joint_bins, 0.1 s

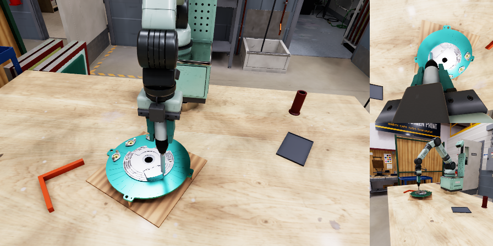R joints -6 36 -1 105 0 39 6, 479 14 203, 0 0 -100, -2 -100 0, 35. Camera 916 107 600, -78 -6 -62, -11 99 3

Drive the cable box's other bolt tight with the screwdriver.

128 128 128 128 128 128 128 0
